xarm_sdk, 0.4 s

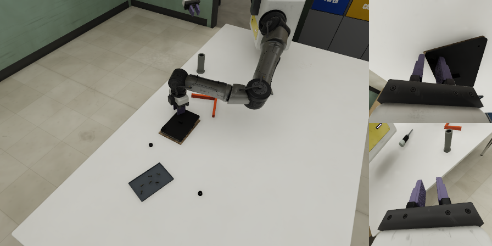R 424 -155 187, -38 82 -43, 90 43 0, 27. L 484 531 36, 0 -1 -100, -53 85 -1, 27. Base. Camera 418 1364 865, 3 -67 -74, -100 -5 0
right.set_servo_cartesian([423.9, -155.0, 186.8, 179.5, -64.7, 115.7])
right.set_gripper_position(241)
left.set_servo_cartesian([484.3, 531.5, 35.5, -179.4, -0.2, -147.8])
left.set_gripper_position(248)
base.move(0.0, 0.0, 0.0)

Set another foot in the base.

right.set_servo_cartesian([423.8, -154.7, 186.7, 179.4, -64.7, 115.8])
left.set_servo_cartesian([483.0, 532.3, 57.6, -179.6, -1.0, -149.5])
left.set_gripper_position(293)
